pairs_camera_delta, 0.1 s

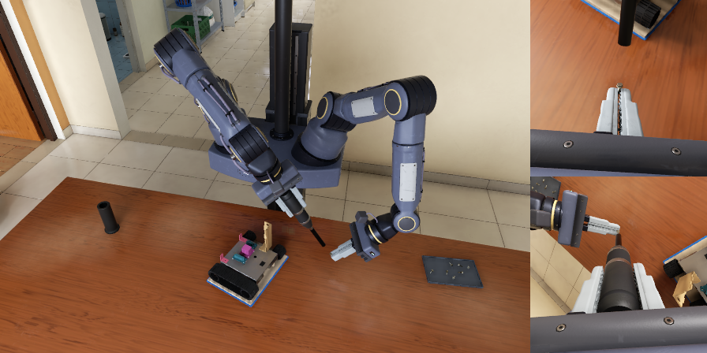R 77 78 971, 51 67 55, -80 60 1, 32. L 203 225 1091, -73 54 42, -2 -63 78, 2. Base. Camera 915, -1 -78 -62

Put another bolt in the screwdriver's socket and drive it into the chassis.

R: position x=+3 y=+4 z=+4 rotation rx=+0.0 ry=+0.0 rz=-0.3 grip=-32 | L: position x=+0 y=+0 z=+0 grip=-2 | base forward=+0 left=+0 turn_left=+0.0
